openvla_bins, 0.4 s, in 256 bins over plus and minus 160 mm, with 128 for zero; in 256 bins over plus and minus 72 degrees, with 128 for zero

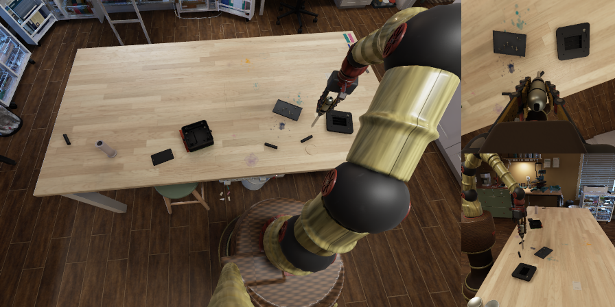R 411 -202 901, -1 41 91, 96 26 -11, 32. Base. Camera 966, 0 -42 -91

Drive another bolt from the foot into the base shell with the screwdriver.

54 133 125 128 134 141 0 128 128 128
